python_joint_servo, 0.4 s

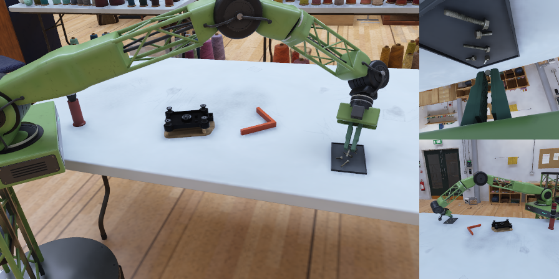R joints 15 70 56 -37 88 -42, 952 -384 37, -57 -47 -67, 64 -77 -1, 8. Torso joints 616. Base. Camera 283 -1081 653, 29 80 -52, 93 -37 -7
arm.servo_j([0.257, 1.220, 0.970, -0.640, 1.528, -0.733])
arm.gripper.move(0.008)
torso.move(0.616)
base.move(0.000, 0.000, 0.000)

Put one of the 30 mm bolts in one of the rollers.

arm.servo_j([0.187, 1.033, 1.368, -0.745, 1.264, -0.664])
arm.gripper.move(0.000)
